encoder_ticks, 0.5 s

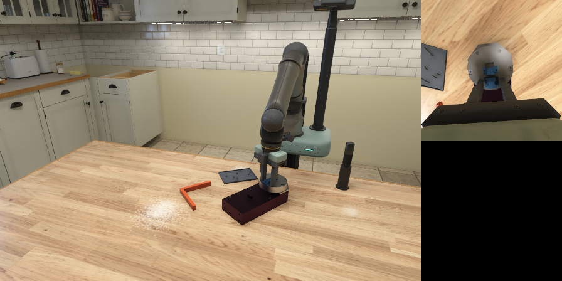R joints -5 40 -9 86 6 54 29, 625 -16 89, 0 -1 -100, 58 82 0, 37. Torso joints 431. Base. Camera 1518 94 608, -87 -32 -38, -34 94 -2
1993,2498,1943,3031,2122,2666,2376,37,431,0,0,2048

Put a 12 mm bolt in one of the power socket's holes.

1992,2496,1942,3030,2120,2669,2377,37,431,0,0,2048
